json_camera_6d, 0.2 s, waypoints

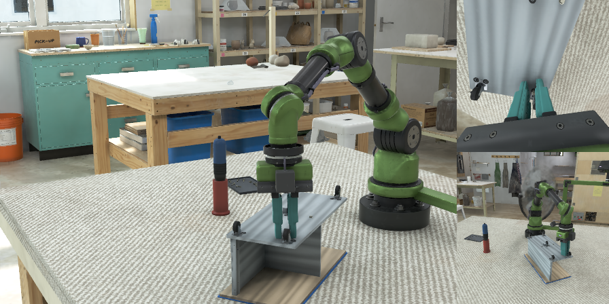R 101 138 1152, 4 99 16, 100 -3 -4, 14. Camera 540, -2 -97 -23
{"arm": {"position": [0.101, 0.138, 1.152], "rotation": [0.035, -0.160, 0.987, 0.999, -0.032, -0.040], "gripper": 0.014}}

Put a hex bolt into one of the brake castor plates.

{"arm": {"position": [0.101, 0.138, 1.152], "rotation": [0.034, -0.161, 0.986, 0.999, -0.032, -0.040], "gripper": 0.021}}
